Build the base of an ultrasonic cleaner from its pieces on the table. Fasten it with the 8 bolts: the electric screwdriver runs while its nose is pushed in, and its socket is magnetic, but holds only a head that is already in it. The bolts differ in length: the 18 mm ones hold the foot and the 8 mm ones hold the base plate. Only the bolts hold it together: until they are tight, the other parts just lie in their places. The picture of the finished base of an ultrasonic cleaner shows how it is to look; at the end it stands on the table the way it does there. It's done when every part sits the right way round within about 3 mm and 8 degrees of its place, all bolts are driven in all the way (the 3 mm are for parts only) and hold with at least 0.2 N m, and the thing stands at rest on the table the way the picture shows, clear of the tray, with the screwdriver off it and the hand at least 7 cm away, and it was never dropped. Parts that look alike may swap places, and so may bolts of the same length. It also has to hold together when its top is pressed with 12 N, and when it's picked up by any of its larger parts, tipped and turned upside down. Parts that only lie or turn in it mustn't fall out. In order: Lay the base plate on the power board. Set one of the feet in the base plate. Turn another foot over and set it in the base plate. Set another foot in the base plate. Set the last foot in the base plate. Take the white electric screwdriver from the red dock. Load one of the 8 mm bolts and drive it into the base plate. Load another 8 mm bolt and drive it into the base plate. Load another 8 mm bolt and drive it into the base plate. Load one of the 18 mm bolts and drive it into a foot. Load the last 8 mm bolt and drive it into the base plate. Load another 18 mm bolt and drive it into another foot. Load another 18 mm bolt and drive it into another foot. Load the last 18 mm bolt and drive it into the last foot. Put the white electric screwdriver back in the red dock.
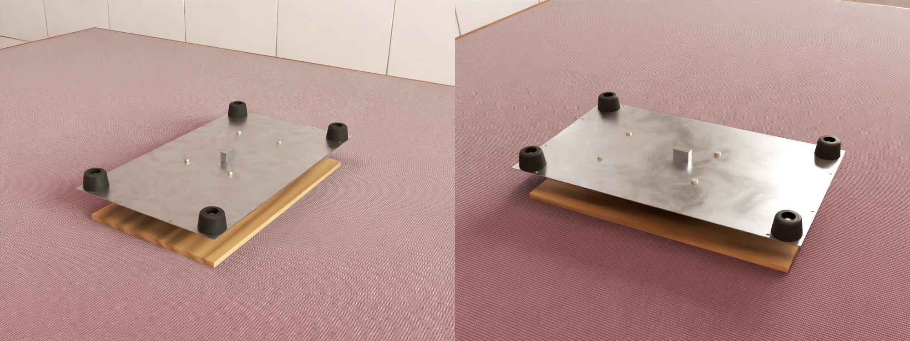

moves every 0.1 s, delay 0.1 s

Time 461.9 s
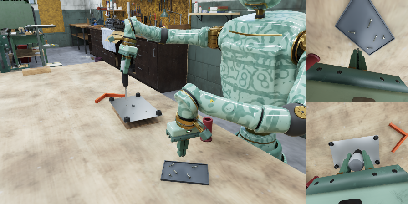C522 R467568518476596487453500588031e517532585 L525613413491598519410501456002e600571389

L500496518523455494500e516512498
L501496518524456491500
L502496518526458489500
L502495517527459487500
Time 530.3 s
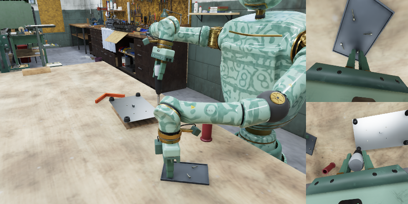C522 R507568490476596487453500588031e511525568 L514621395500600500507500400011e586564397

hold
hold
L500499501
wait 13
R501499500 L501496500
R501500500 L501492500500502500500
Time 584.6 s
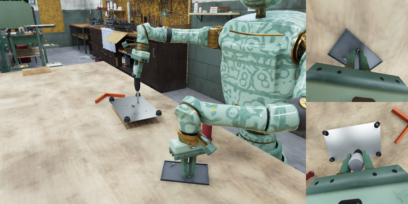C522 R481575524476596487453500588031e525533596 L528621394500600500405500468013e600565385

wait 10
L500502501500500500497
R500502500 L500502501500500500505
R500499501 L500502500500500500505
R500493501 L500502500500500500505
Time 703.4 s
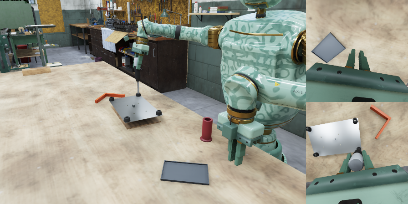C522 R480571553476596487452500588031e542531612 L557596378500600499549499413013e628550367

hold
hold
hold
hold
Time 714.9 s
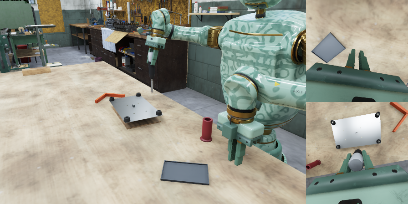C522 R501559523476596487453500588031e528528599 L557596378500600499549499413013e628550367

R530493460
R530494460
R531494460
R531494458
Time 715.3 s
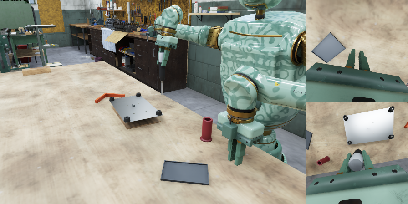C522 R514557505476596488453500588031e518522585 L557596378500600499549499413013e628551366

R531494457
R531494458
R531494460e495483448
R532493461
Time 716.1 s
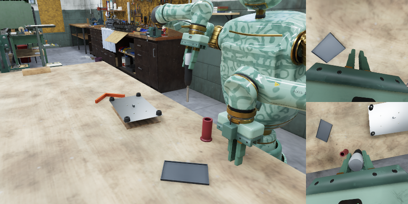C522 R539553471476596488453499588031e513504542 L557596378500600499549499413013e628551366

R530495457
R527496462e517494457
R523500469
R516504478
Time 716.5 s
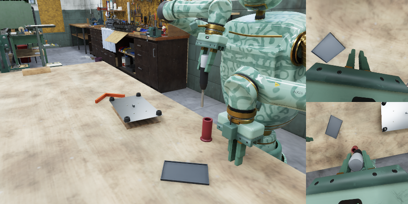C522 R550552454476596488453499588031e520500521 L557596378500600500549500413013e628551366

R509509486
R504507493
R502505498
R501502501
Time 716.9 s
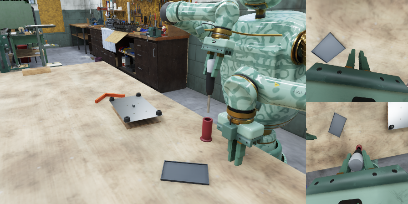C522 R554555448476596487453500588031e523502513 L557597378500600500549499413013e628551367

hold
hold
hold
hold
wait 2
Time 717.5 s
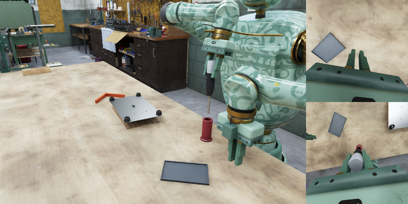C522 R554556448476596487453500588031e522502513 L557596378500600499549499413013e628551367

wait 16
R500503501
R500508501
R500514501
R501518500
R501524500e495520495
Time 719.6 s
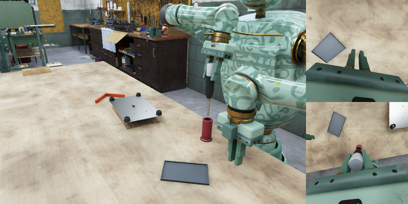C522 R554559449476596487453500588031e522504513 L557596378500600499549499413013e628551367

R500528500
R500531501
R501531500
R502528501
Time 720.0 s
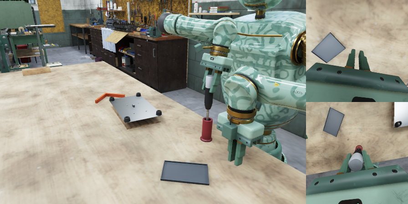C522 R553571448476596487453500588031e520513511 L557597378500600500549499413013e628551366

R501522501e497519498
R500514501
R500509501
R501505501
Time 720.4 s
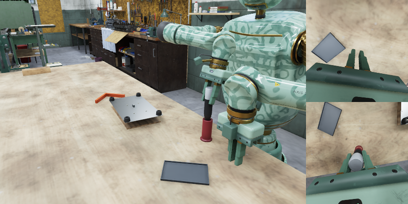C522 R554581448476596487453500588031e519521509 L557596378500600499549499413013e628551366

R501503501
hold
hold
hold
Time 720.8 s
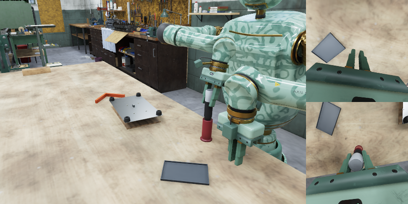C522 R554583449476596487453500588031e519522509 L558596378500600499549499413013e628551366

hold
hold
hold
hold
hold
hold
R500500500
hold
hold
R500501500
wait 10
R500501500500500500524
hold
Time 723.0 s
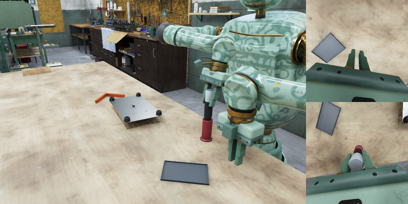C522 R554583448476596488453500588031e519522509 L558596378500600499549499413013e628551366

hold
hold
hold
hold
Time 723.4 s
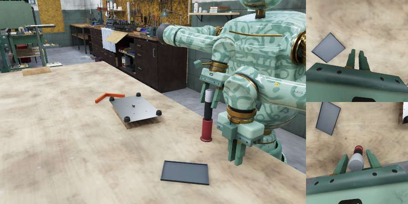C522 R554584448477596488453500588055e519522509 L557596378500600499549499413013e628551366

hold
R500495501
R500488501
R500476501
R500465500
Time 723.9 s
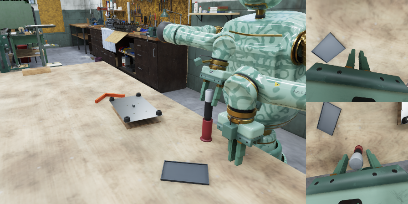C522 R554580449477596488453500588055e519521509 L557596378500600499549499413013e628551366

R500460500e505473505
R500459499 Le500502501
R500465499
R500474500
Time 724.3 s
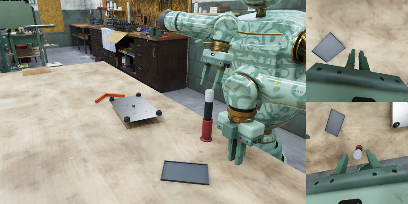C522 R554564448477596487453500588055e520510511 L558596378500600500549500413013e628550367

R500483500
hold
hold
hold
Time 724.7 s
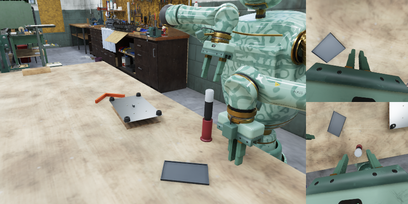C522 R554558448477596487453500588055e522504512 L558596378500600499549499413013e628551367

hold
hold
hold
hold
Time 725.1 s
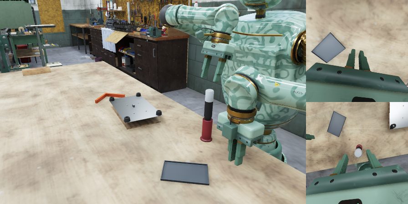C522 R554558448477596488453500588055e522504512 L558596378500600499549499413013e628551367

hold
hold
hold
hold
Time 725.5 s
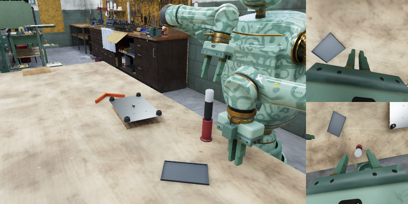C522 R554558448477596488453500588055e522504512 L557596378500600499549499413013e628551367

done
